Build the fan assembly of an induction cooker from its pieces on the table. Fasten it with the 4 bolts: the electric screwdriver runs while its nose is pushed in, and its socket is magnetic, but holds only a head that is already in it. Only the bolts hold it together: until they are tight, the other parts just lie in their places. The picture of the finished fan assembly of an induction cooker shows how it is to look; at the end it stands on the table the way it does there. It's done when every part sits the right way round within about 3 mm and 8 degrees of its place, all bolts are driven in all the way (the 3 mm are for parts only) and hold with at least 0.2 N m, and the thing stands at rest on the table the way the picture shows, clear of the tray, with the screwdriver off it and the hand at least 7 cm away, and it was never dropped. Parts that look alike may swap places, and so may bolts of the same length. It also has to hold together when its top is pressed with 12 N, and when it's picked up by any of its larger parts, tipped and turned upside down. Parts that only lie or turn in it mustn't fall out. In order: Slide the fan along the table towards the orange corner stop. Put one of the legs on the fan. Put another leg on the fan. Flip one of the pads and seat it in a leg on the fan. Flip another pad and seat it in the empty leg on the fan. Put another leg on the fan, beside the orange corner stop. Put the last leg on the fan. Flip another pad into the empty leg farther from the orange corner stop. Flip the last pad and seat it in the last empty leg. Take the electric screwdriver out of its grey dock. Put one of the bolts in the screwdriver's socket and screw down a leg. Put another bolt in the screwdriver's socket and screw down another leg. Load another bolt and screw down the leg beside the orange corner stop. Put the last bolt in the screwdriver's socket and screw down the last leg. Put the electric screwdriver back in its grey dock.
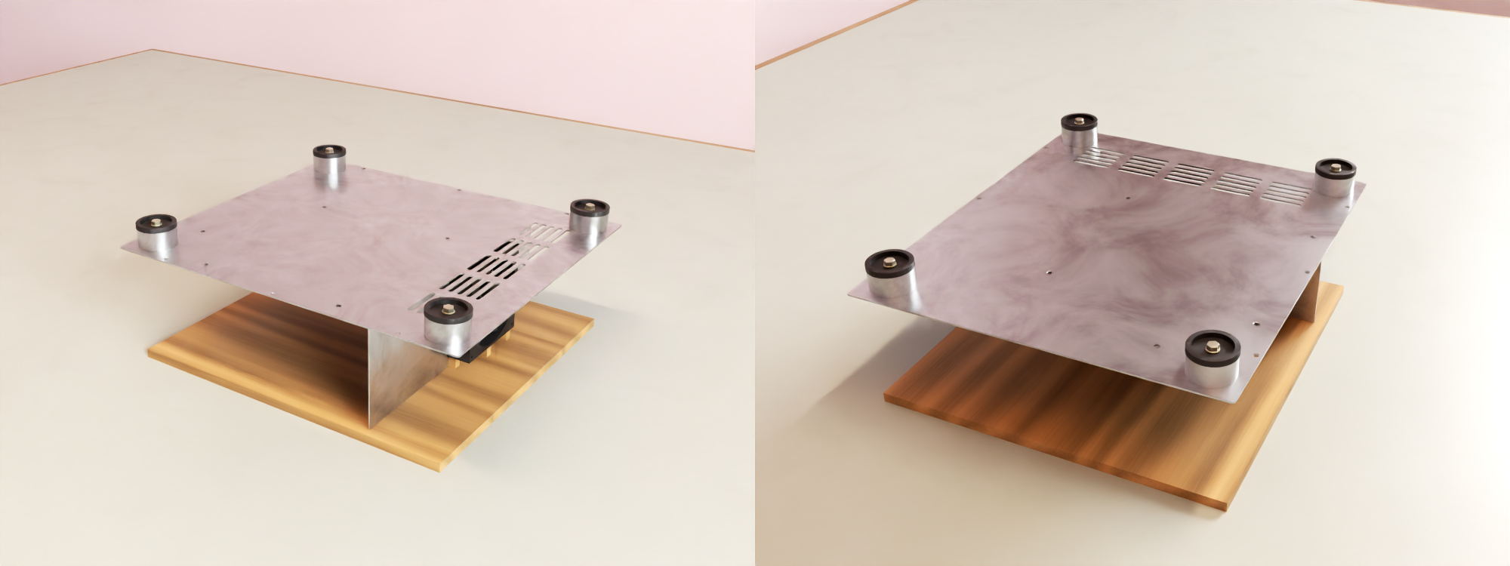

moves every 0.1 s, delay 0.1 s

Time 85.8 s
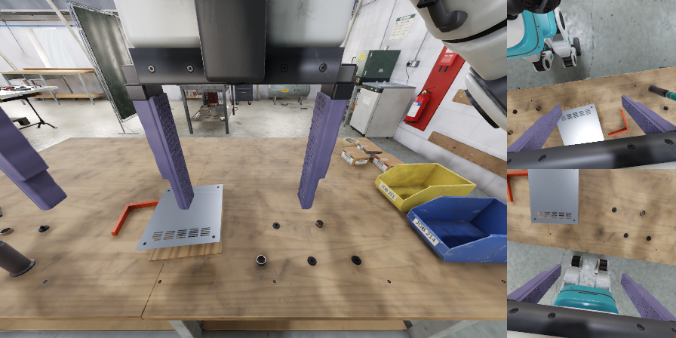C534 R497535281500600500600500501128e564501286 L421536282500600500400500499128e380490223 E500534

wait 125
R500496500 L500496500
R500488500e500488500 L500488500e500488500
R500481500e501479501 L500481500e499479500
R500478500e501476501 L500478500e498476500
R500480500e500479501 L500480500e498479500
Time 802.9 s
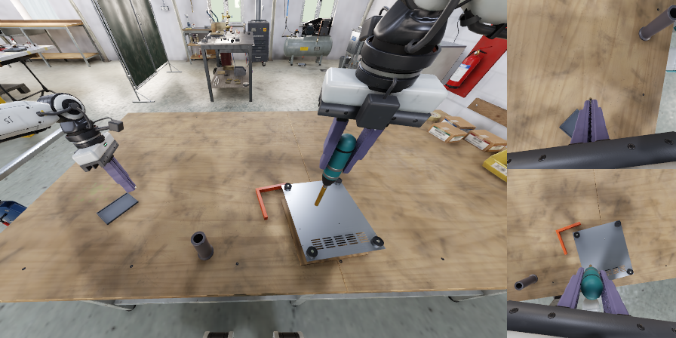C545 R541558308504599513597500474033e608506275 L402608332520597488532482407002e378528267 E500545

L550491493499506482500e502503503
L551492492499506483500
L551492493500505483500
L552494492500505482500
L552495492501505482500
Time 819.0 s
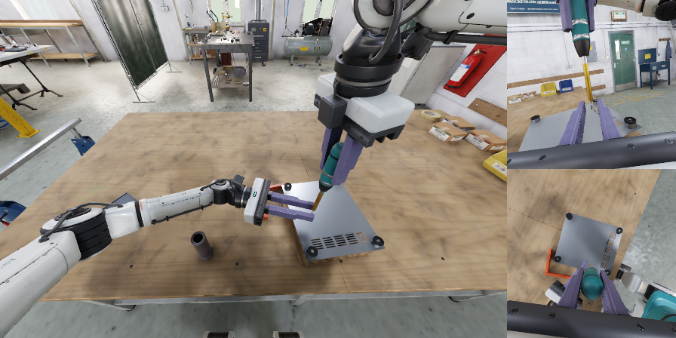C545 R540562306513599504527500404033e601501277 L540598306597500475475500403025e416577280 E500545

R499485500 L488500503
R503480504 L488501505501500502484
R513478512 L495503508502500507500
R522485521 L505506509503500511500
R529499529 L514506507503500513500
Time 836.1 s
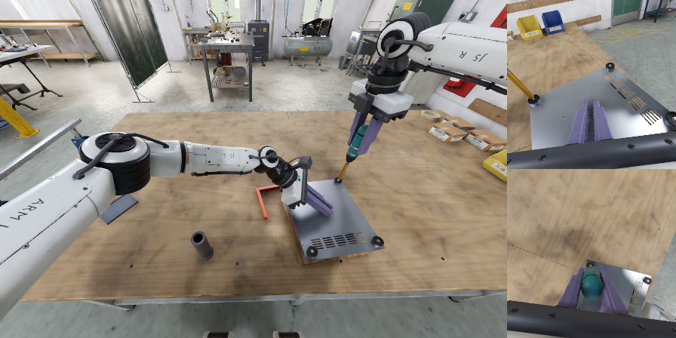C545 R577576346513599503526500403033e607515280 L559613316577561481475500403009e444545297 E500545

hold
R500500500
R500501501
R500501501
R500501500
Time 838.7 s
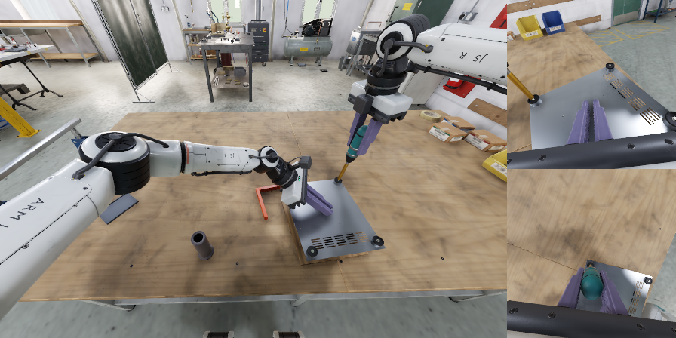C545 R577577346513599504526501403033e607514280 L559613316577561481476500403009e444545297 E500545

hold
hold
R501504500
hold
R501504501
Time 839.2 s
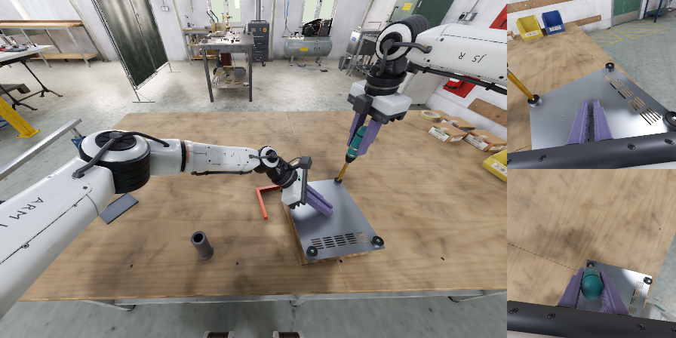C545 R577577347513599504526500403033e607515280 L559613316577561481475500403009e445545297 E500545

hold
hold
hold
hold
hold
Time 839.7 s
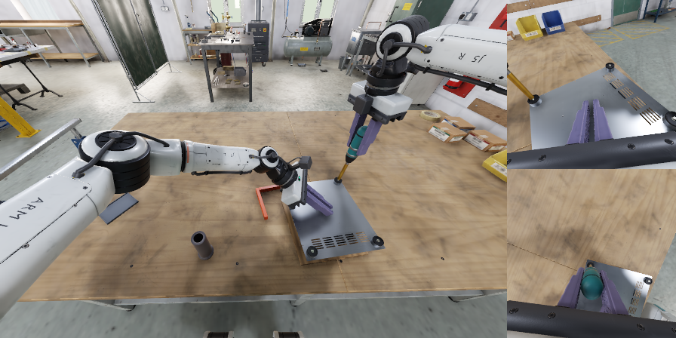C545 R577577347513599504526500403033e607515280 L559613316577561481475500403009e445545297 E500545

R500504501
hold
hold
hold
hold
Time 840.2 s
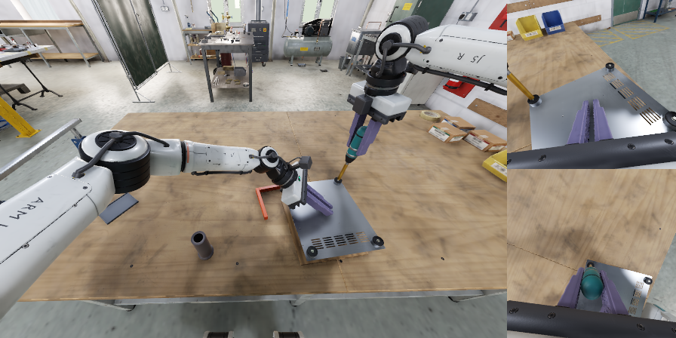C545 R577577347513599504526500403033e607515280 L559613316577561481475500403009e445544297 E500545

hold
hold
R500504501
hold
hold
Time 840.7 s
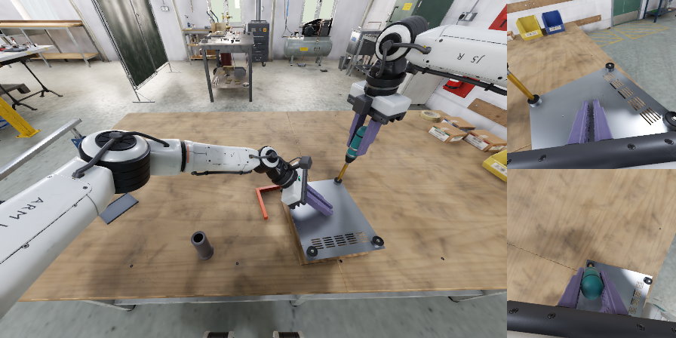C545 R577577347513599504526500403033e607515280 L559613316577561481475500403009e445544297 E500545

hold
hold
hold
R501504501
hold
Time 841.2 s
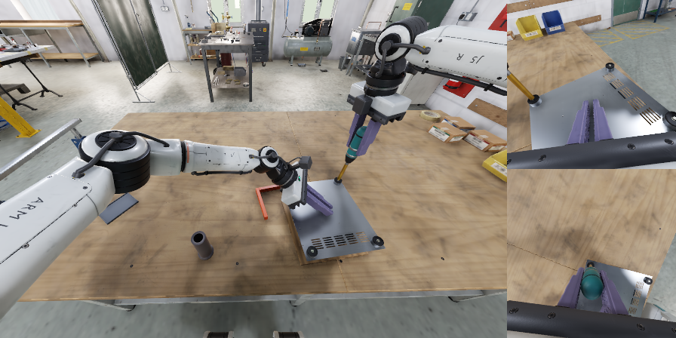C545 R577578347513599503526500403033e606515280 L559613316577561481475500403009e445544297 E500545

hold
hold
R500504500
hold
hold
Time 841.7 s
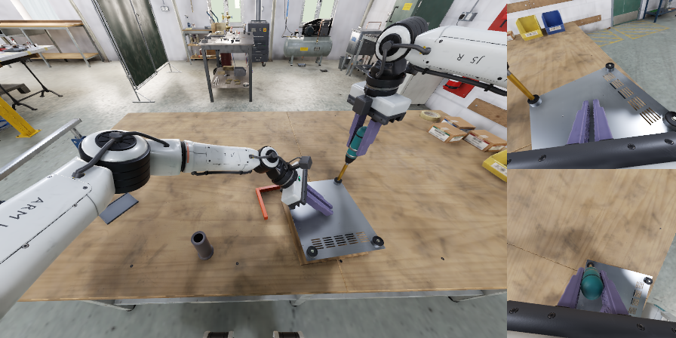C545 R577578347513599504526500403033e607515280 L559613316577561481475500403009e445544297 E500545

R501504501
hold
hold
hold
R500504501
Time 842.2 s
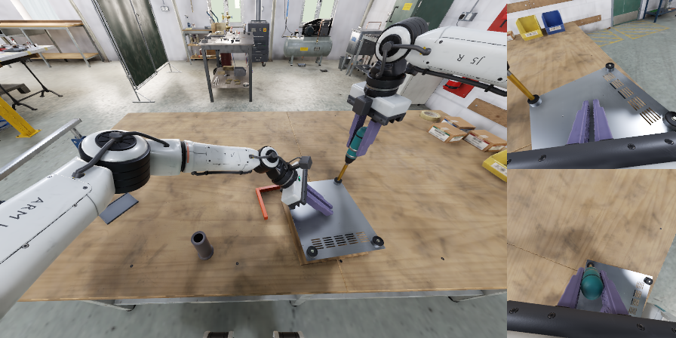C545 R577578347513599504526500403033e607515280 L559613316577561481475500403009e445544297 E500545

hold
hold
R500504500
hold
hold
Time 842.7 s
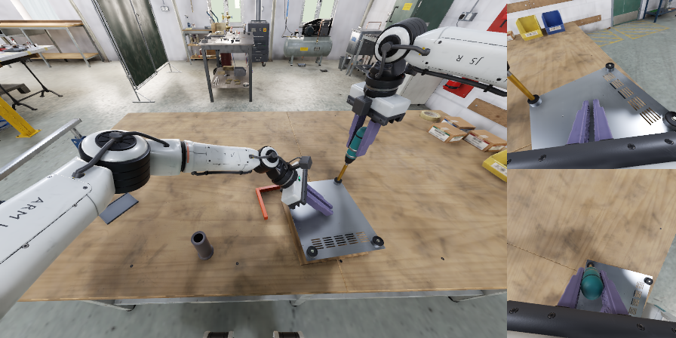C545 R576578347513599504526500403033e607515280 L559613316577561481475500403009e445544297 E500545

hold
hold
R501504501
hold
hold
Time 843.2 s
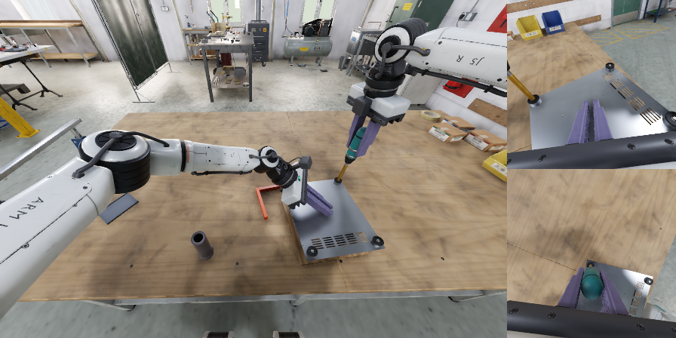C545 R577578347513599504526500403033e607515280 L559613316577561481475500403009e445544297 E500545

hold
R500504500
hold
R500504501
hold
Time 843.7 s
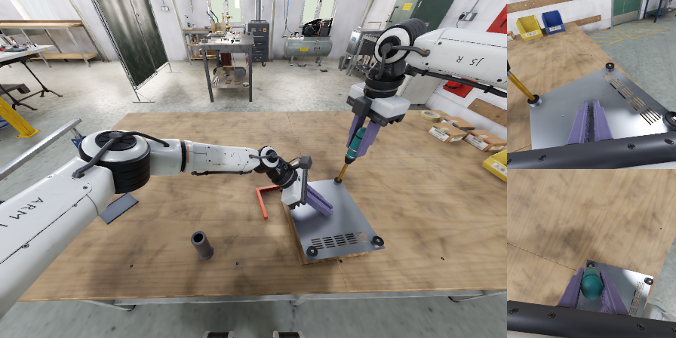C545 R576578346513599504526500403033e607515280 L559613316577561481475500403009e445544297 E500545

hold
hold
R500504500
hold
hold
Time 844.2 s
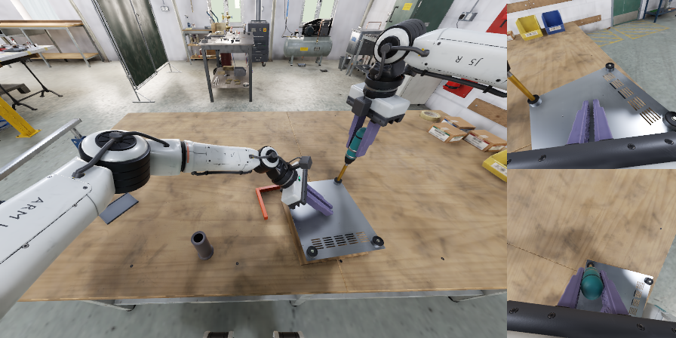C545 R576578347513599504526500403033e607515280 L559613316577561481475500403009e445544297 E500545

R501504501
R501505501
hold
hold
hold
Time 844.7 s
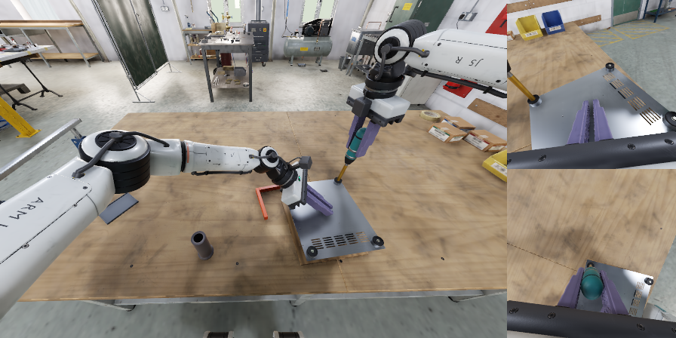C545 R577579347513599504526500403033e607515280 L559613316577561481475500403009e445544297 E500545

hold
hold
hold
hold
hold
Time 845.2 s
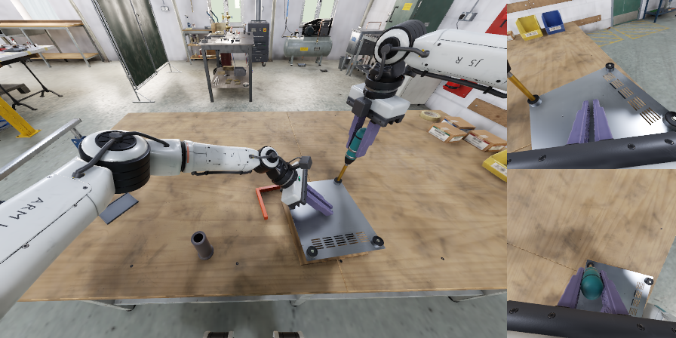C545 R577579347513599504526500404033e607515280 L559613316577561481475500403009e445544297 E500545

R501505500
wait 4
R501505501
hold
hold
hold
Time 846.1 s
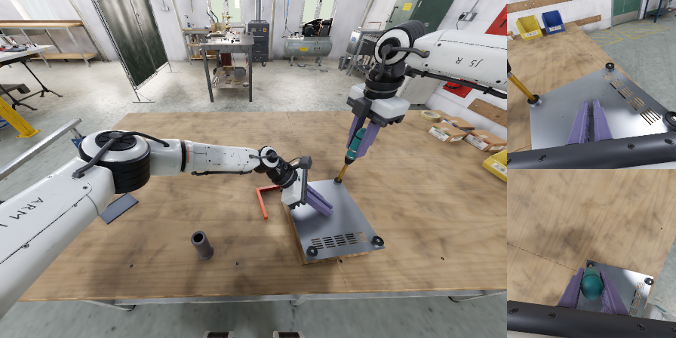C545 R577579347513599504526500403033e607515280 L559613316577561481475500403009e445544297 E500545

hold
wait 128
R500504500
R500503501
R500501501
R500500501
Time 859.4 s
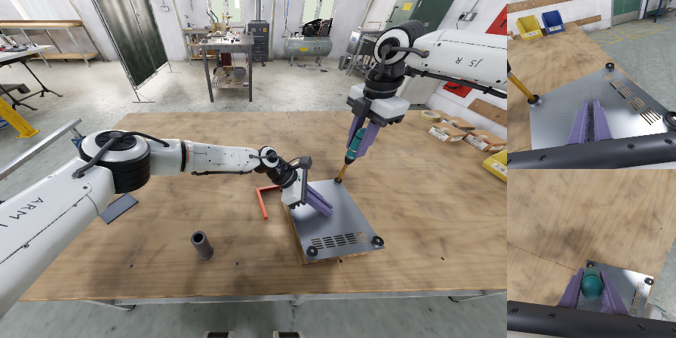C545 R577579347513599504526500403033e607515280 L559613316577561481475500403009e445544297 E500545

R500498501
R500496501
R500491501
R499486500
R499487500
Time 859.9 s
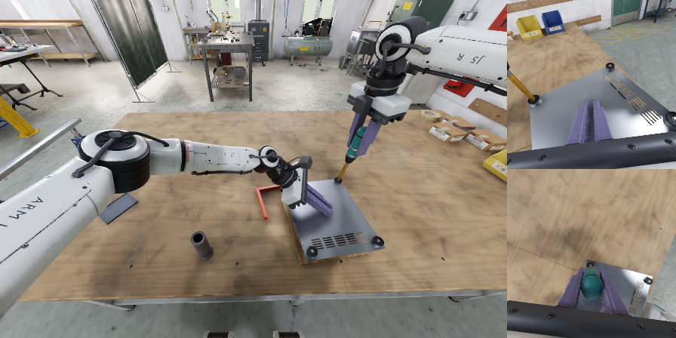C545 R577577347513599503526500403033e606515280 L559613315577561481475500403009e444544297 E500545

R500492501
R500492500 L499504499
R498488499500501500500 L499501499
R490483494500504500500 L499494500
R480480488500508500500 L499486500
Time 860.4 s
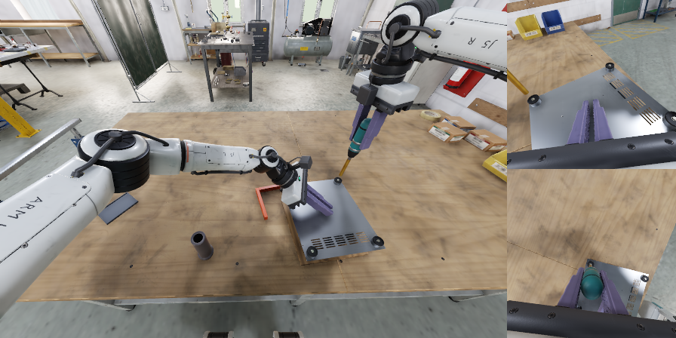C545 R576571346513599503526500403033e605512280 L558613315577561481475500403009e444544297 E500545

R473483484501512501500 L497475499
R470488483501515502500 L495467499
R470493481500517502500 L486465498501501502500
R471495481500518502500 L475468496502501504500
R470496482500518502500e493491501 L466473495503501505500
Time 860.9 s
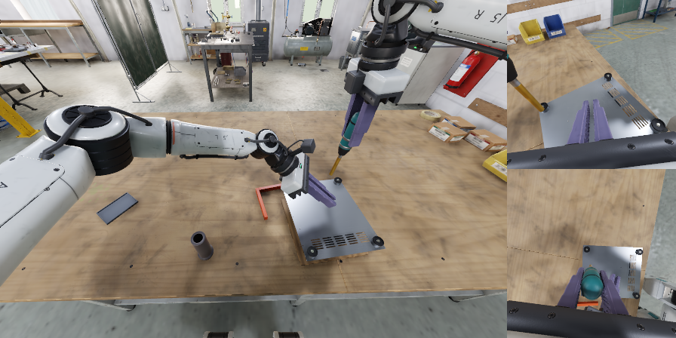C545 R562563338512599502501502400033e602508280 L555599315575563481475500403009e439532298 E500545

R470498482500518502500 L460478493503502506500
R470499482500518501500 L456482493503502507500
R470499483500518501500 L455485494503502508500e472467487
R469500483500518501500 L454488494503502508500
R470501482500518502500 L454490493503502508500
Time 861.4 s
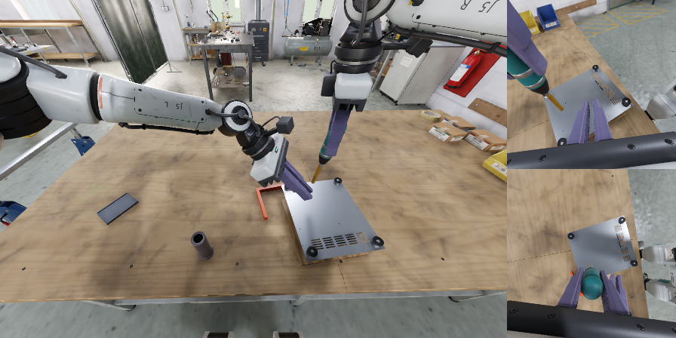C545 R545563328509600499467502406033e597504282 L533587311567572484473504404009e423513293 E500545

R469501483500518502500 L453492493503503508500
R468501483500518501500 L452493493503503508500
R467501483499518501500 L452493492503502508500e474481480
R468500482499518501500 L452494492503502508500
R469499482500518501500 L453495492503503508500
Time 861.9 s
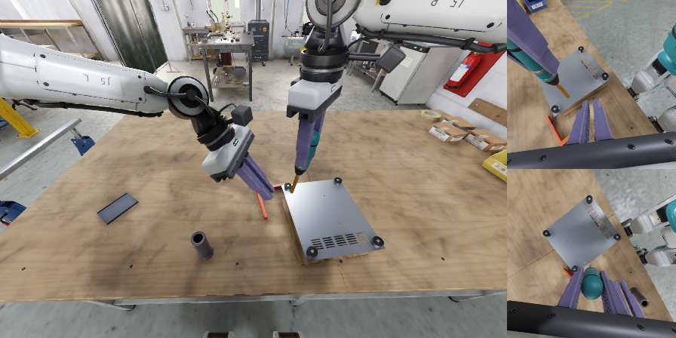C545 R528564318506600496437501423033e589501284 L507582307556582487469506405009e407502282 E500545

R468500483500517501500e480491502 L453497493503503508500e477490477
R467501484499517501500 L452497493503503508500
R468502484499518500500 L453495491502502508500
R467502484499518500500 L453495492502502509500e474504478
R468502484499518500500 L452496494502503509500
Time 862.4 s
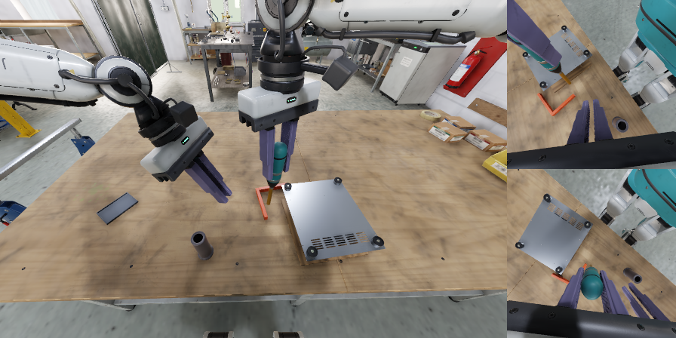C545 R510564309504600493414500448033e578497286 L481578303543590490464507407009e392497269 E500545

R468502484499518500500 L451496495503503508500e473514478
R468502485499518501500 L451496493503503508500
R467501485499518500500 L451497493502502509500e477517477
R467501485498518500500 L451497494502502509500
R467501486499518500500 L451497494502502509500
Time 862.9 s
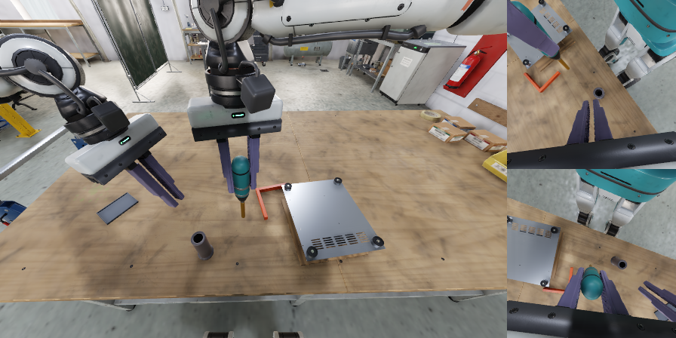C545 R492566300501600490402499481033e563494287 L455576299529595494459506409009e377504255 E500545

R467500486499517500500 L452497493502503509500
R467500484498517500500e472494494 L452497492502503509500
R466500484498517500500 L452497493502502509500e485521478
R466499484499514500500 L451496493502502509500
R466499484499510500500 L451495494502503509500
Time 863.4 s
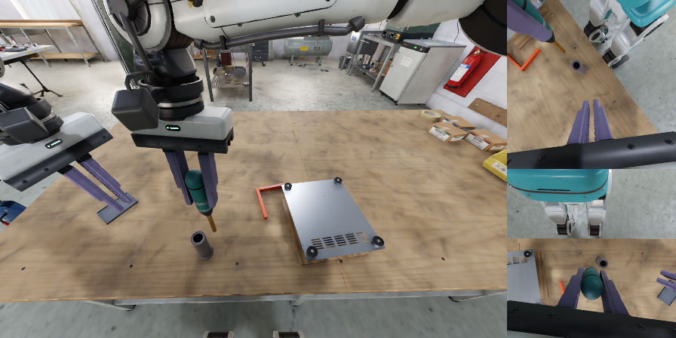C545 R473567291498599487401500515033e547492284 L429574295514599498455505411009e368514241 E500545

R474499487499506500500 L452493494501503508500
R484498493 L452492493501502507500
R493498497 L457492493501501505500
L463493493500501504500
L473495495
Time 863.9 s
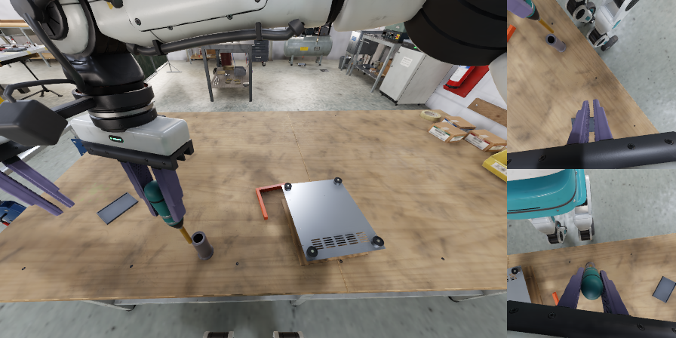C545 R461566285497599486403501525033e537492281 L403570291503600501451502413009e363526229 E500545

L483496497
L492498499
L497499500
R500499500500501500500
hold
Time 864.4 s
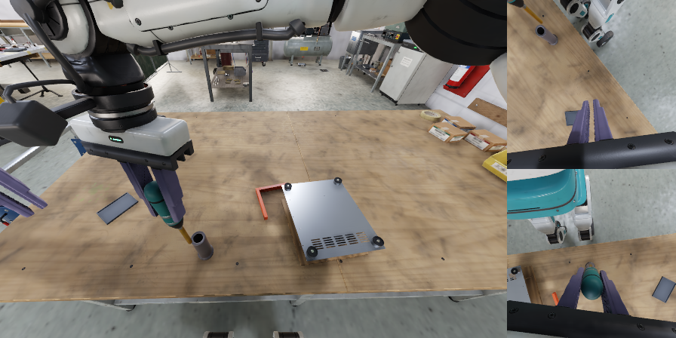C545 R461566285497599486403501525033e537492281 L395568289501600501450501413009e362529227 E500545

hold
hold
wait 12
R501502504
R502505509
R503513514
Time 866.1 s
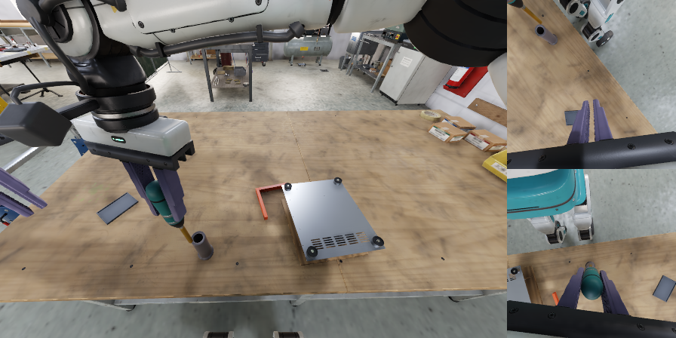C545 R462567287497599486403501526033e537492282 L395568289500600501450501413009e362529227 E500545

R504523516
R503533511
R500539504
R500539500
R500534499501500500500
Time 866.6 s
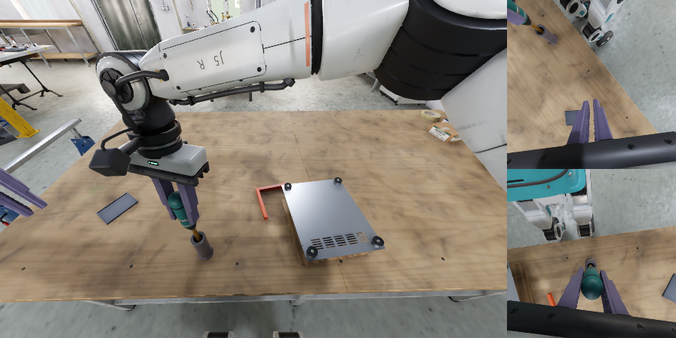C545 R463584292497599486403501526033e536500286 L395568289500600501450501413009e362529227 E500545

R500527499
R500520500
R501515499
R501511499
R500508500
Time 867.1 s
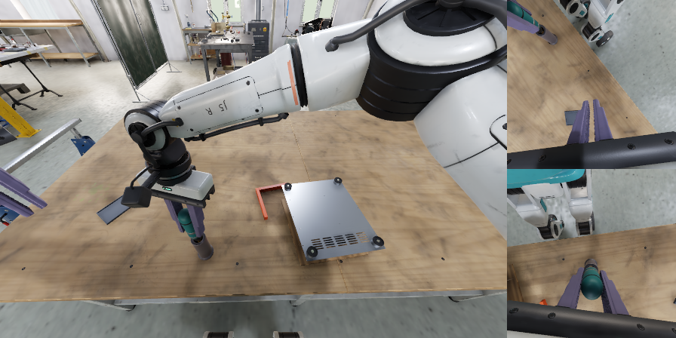C545 R463597291497599487403501526033e535506288 L395568289500600501450501413009e362529227 E500545

R500506501
R500504501
R500502500
hold
R500500501
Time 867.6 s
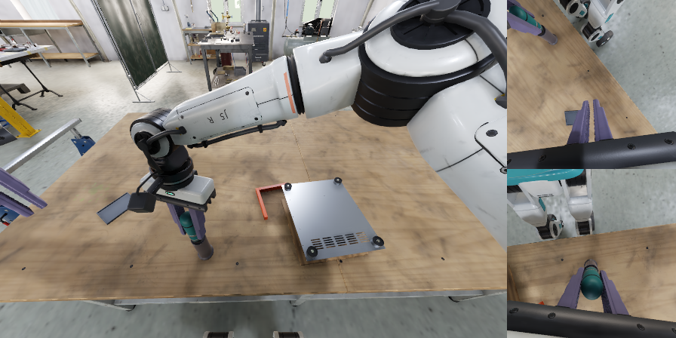C545 R463600291497599487403501526033e534508289 L395568289500600501450501413009e362529227 E500545

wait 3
R500499501501500500523
R500500501
hold
R500500501500500500500
hold
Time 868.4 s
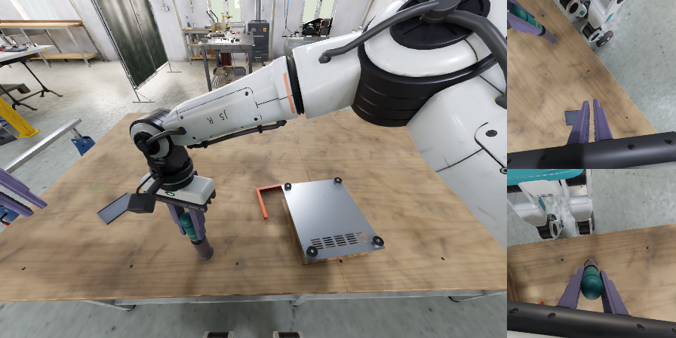C545 R463600292497599487403501526040e534508289 L395568289500600501450501413009e362529227 E500545

hold
hold
hold
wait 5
R500499500
R500495500
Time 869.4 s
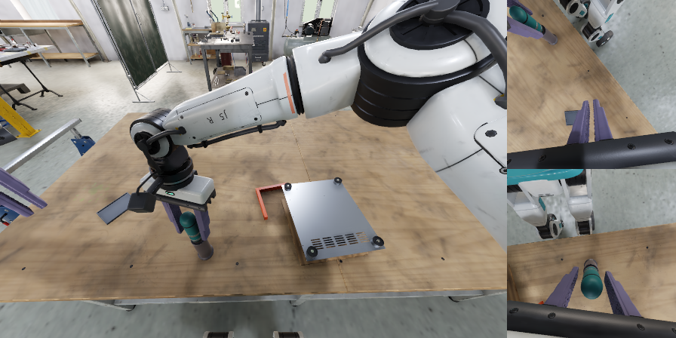C545 R463600292497599487403501526056e534508289 L395568289500600501450501413009e362529227 E500545

R500489500
R500482500
R500476500
R500471500
R500469500
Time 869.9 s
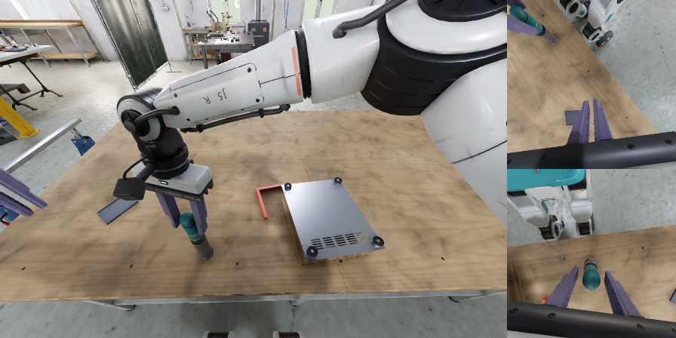C545 R463591292497599487403500526056e535504288 L395568289500600501450501413009e362529227 E500545

R499468500
R499470500
R500473499
R501479500
R501486501
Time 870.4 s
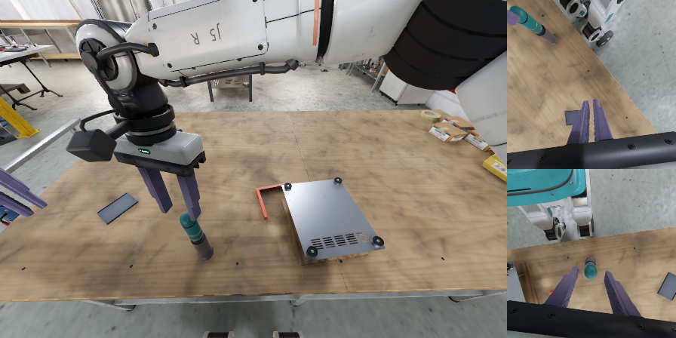C545 R462574291497599487403500526056e537497285 L395568289500600501450501413009e362529227 E500545

R500493500
R500497500
hold
hold
hold
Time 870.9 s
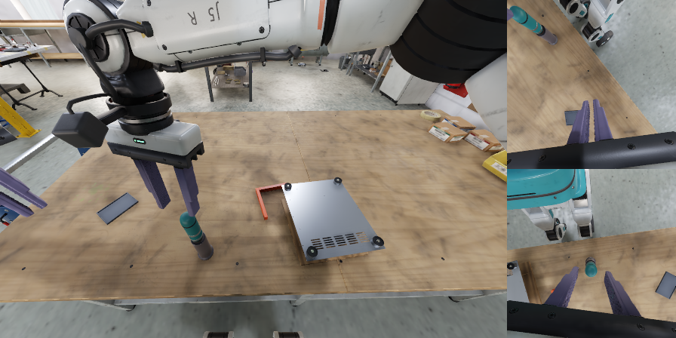C545 R463571291497599487403501526056e537496284 L395568289500600501450501413009e362529227 E500545

hold
hold
hold
hold
hold
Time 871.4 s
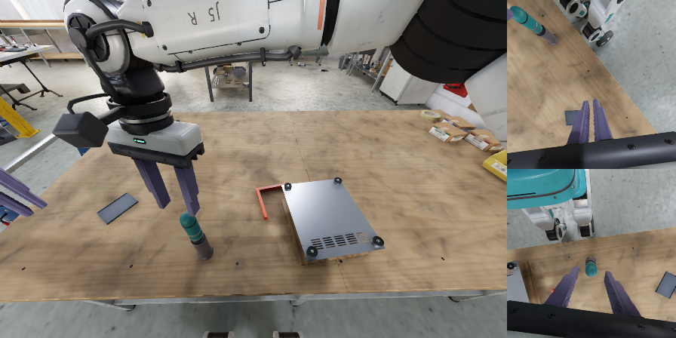C545 R463571292497599487403501526056e537496284 L395568289500600501450501413009e362529227 E500545

done
